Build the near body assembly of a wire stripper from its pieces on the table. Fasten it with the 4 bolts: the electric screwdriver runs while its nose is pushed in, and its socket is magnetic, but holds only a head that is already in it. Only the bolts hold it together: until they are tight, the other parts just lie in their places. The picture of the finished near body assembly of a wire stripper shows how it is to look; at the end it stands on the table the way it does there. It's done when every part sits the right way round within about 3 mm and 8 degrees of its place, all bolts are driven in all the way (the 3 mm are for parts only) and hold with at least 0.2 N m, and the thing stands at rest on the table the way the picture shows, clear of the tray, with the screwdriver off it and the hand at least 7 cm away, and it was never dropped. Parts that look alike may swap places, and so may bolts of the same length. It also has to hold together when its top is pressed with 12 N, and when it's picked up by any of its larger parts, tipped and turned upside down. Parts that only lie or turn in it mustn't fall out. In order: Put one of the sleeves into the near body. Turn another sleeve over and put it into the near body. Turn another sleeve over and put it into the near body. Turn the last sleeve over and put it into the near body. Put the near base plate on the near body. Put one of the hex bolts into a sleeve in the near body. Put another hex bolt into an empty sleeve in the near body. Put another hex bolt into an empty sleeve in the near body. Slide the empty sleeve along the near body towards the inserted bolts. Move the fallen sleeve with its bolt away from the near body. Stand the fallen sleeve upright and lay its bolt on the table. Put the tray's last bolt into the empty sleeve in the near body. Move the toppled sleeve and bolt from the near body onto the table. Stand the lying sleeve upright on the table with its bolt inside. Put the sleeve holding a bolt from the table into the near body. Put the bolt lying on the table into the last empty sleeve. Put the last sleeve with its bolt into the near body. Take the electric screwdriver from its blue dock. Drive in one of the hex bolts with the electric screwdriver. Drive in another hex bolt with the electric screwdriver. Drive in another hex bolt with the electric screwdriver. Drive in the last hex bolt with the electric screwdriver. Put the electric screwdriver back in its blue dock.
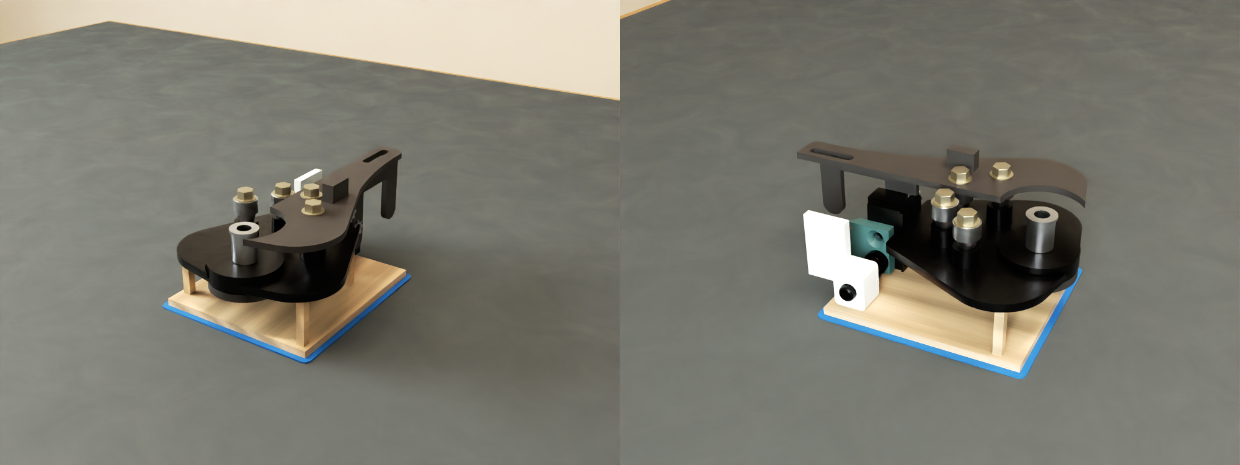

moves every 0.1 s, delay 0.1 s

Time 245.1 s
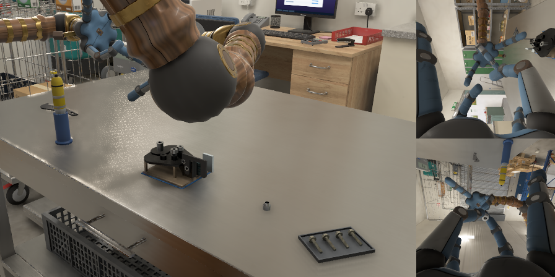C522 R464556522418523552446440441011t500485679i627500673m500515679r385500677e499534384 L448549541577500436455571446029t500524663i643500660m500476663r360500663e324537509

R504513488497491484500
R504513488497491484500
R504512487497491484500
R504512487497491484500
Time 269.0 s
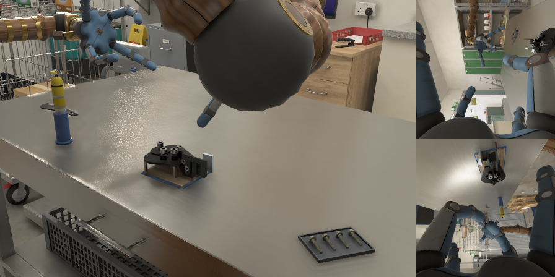C522 R502559488444563554420441485013t500484662i634500667m500517663r367500668e508523352 L448548540577500436455571446090t500562680i646500657m500452679r360500663e324537509

R476490526514498513500 L500499499t500487499m500513499
R475490527514498512500e481520522 L500499498t500487500m500513500
R474490527515498512500 L502500496t500488500m500512500
R473491526514498512500 L509499489t500488500m500512500
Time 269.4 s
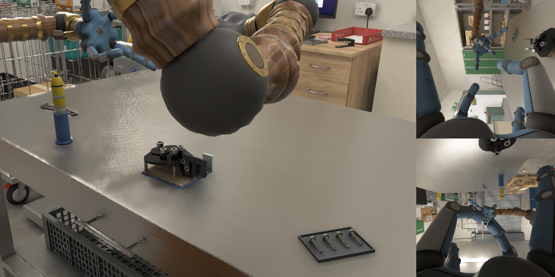C522 R490554501432538562434432469013t500484662i634500667m500517663r367500668e499532360 L448548540577500436455571446059t500546679i646500657m500467679r360500663e324537508

R472493526514498512500 L518498481t500487500m500507500e507503496
R473493527514498512500 L525498476t500488500m500505500
R475494526514498512500e483513529 L526499476t500488500m500505500
R478495524512498511500m501497498 L522499480t500490500m500502500
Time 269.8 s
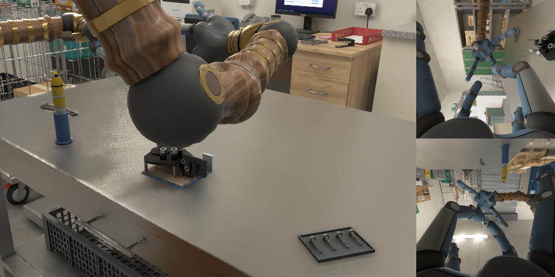C522 R478550513424512564448429452013t500484662i634500667m500517663r367500668e490539372 L458548531576500436454571446035t500530679i646500657m500475679r360500663e328539506

R483495519509499508500 L515499485t500494497i497500502m500512495r496500496
R490497509505500504500 L507499492t500487492i493500506m500523487r499500499
Rm500497499 Lt500483489i492500506m500529482r503500502
Li492500506m500521486r505500504
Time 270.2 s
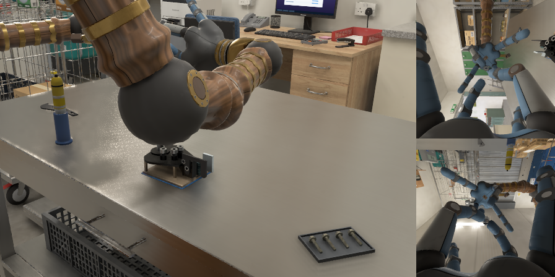C522 R474548518423500564454430445013t500484662i634500667m501517662r367500668e486541377 L463548528577500436455571446000t500515672i640500662m500496669r363500665e330541504

Lt500493496i492500506m500509494r505500504
Lt500497499i492500505m500503499r503500502
Lt500498500i492500505m500501500r502500501
Rm499497498 L499499499t500508507i513500490m500479512r486500488
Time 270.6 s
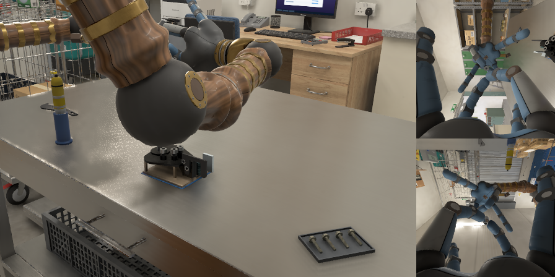C522 R474549518423500564454430445013t500484662i634500667m501516663r367500668e486541377 L463548528577500436455571446000t500514672i631500669m500499667r370500670e330541504

R499499499
Lt500507505i514500490r488500490
Rt500501500 Lt500503502r494500495
Lt500502501m500497501
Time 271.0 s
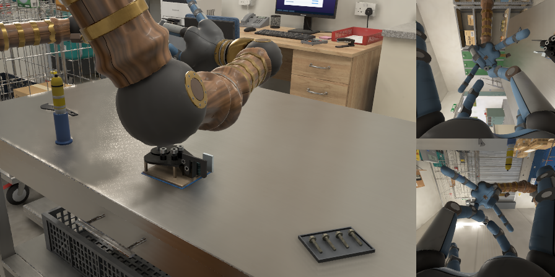C522 R474548518423500564454430445013t500484663i634500667m500516663r367500668e486541377 L463548528577500436455571446023t500522679i647500657m500479678r355500658e330541504

Lt500501500
hold
Rm500498498
hold
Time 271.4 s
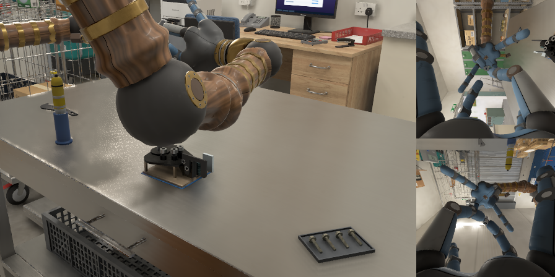C522 R474548518423500564454430445013t500484663i634500667m500516663r367500668e486541377 L463548528577500436455571446025t500523679i646500657m500478679r354500657e330541504

hold
hold
Rt500502498
hold
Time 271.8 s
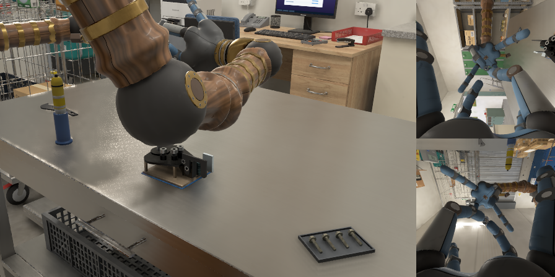C522 R474548518423500564454430445013t500484663i634500667m500516662r367500668e486541377 L463548528577500436455571446025t500523679i646500657m500478679r354500657e330541504

hold
L500499498
Rt500501499 L505499494501499500500e501499502
L511499488
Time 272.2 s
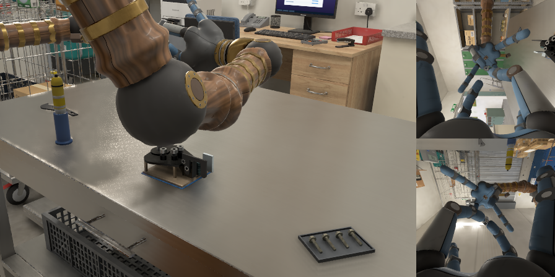C522 R474548518423500564454430445013t500484663i634500667m500516662r367500668e486541377 L464548527577500436455571446025t500523679i646500657m500478679r354500657e330541504

L514500485500499500500
L514502485500499500500
L512501488
L509500491500499500500
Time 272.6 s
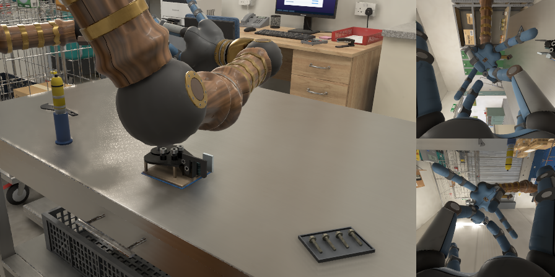C522 R474548518423500564454430445013t500484663i634500667m500516662r367500668e486541377 L470549521578500437455571446025t500523679i646500657m500478679r354500657e333542502

L508499492
L507499493e503499503
L504499495
hold
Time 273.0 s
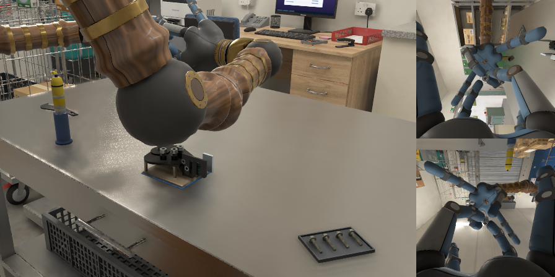C522 R474548518423500564454430445013t500484663i634500667m500516662r367500668e486541377 L473549519578500437456571445025t500523679i646500657m500478679r354500657e334542502

hold
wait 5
Rm501498499
hold
Rt500502499 Lt500499500
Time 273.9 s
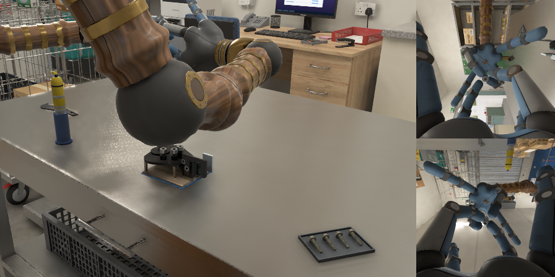C522 R474548518423500564454430445013t500484663i634500667m501516662r367500668e486541377 L473549519578500437456571445025t500523679i646500657m500478679r354500657e334542502

Rm500498499 Lt500495500m500505500
hold
Rm499498499 Lt500495500m500505500
Lt500495500m500505500
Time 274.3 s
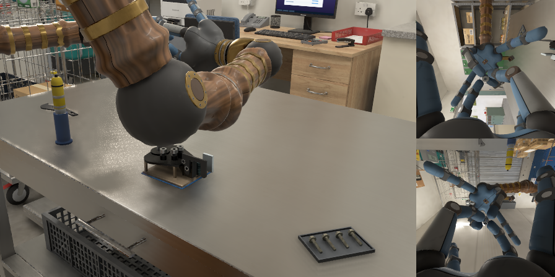C522 R474548518423500564454430445013t500484663i634500667m501516662r367500668e486541377 L473549519578500437456571445017t500518679i646500657m500481679r354500657e334542502

Lt500495500m500505500
Lt500500499m500505500
Lt500497498i499500501m500505497r502500501
Lt500494496i496500504m500509494r507500506
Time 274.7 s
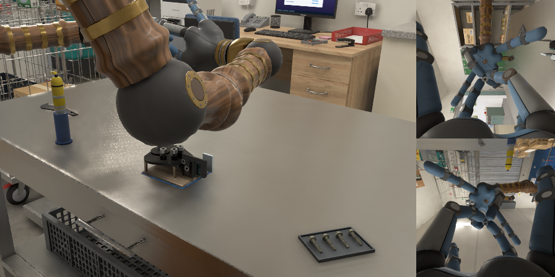C522 R474548518423500564454430445013t500484663i634500667m500516662r367500668e486541377 L473549519578500437456571445013t500517679i646500657m500484680r354500657e334542502

Lt500492496i491500508r508500506
Li491500508m500509495r508500506
Li492500506r508500506
Li491500506r508500505
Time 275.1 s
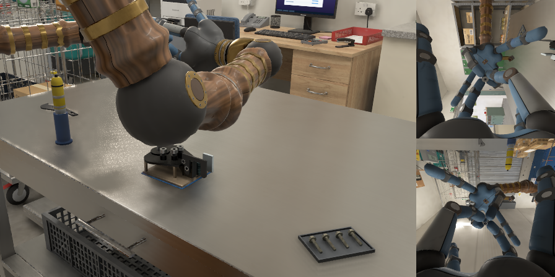C522 R474548518423500564454430445013t500484663i634500667m500516663r367500668e486541377 L473549519578500437456571445011t500516679i638500665m500485679r363500664e334542502

Li494500504r508500505
Lr508500505
Li502500498r507500504
Rt500501499m500499499r496500497 Lr507500504
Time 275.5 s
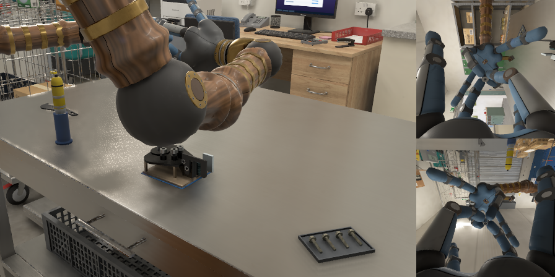C522 R474548518423500564454430445013t500484663i634500667m500516663r367500668e486541377 L473549519578500437456571445011t500516679i626500673m500485679r372500670e334542502

Rt500501500m500499500r499500499 Lr507500504
Rt500499500m500501500r499500500 Lr506500503
Rt500498500m500502500 Lr505500503
Rt500497500m500503500r498500499 Lr505500503
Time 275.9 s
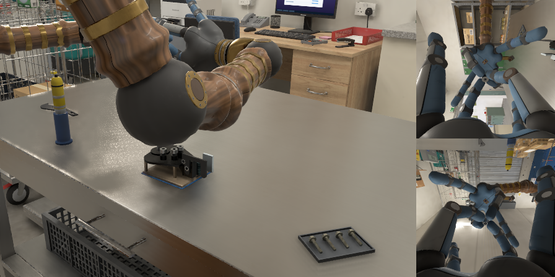C522 R474548518423500564454430445014t500484663i634500667m500517663r368500669e486541377 L473549519578500437456571445011t500516679i623500675m500485679r380500674e334542502

Rt500497500m500503500r500500501 Li506500496
Rt500493500i504500497m500506500r496500497 Lr503500502
Ri508500494r492500494
Ri509500493r494500495
